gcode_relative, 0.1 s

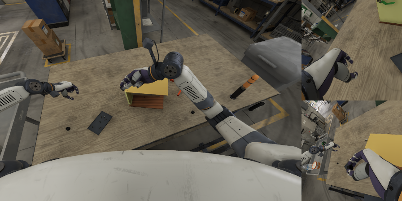R 420 115 352, -46 79 -42, 86 26 -45, 13, tips 16 34 124, 23 61 125, 6 63 125, -10 43 56, -22 42 51. L 520 490 143, 1 0 -100, -94 34 -1, 19, tips 15 -23 124, 15 -71 125, 6 -43 74, -10 -40 66, -21 -39 59. Base. Head 0 58. Camera 119 0 718, 53 0 -85, 0 -100 0

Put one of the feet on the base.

T1 G91 G1 X3.6 Y0.1 Z3.4 A-1.4 B-1.3 C0.9 S0.0
T2 G91 G1 X0.0 Y0.0 Z0.0 A0.0 B0.0 C0.0 S19.7
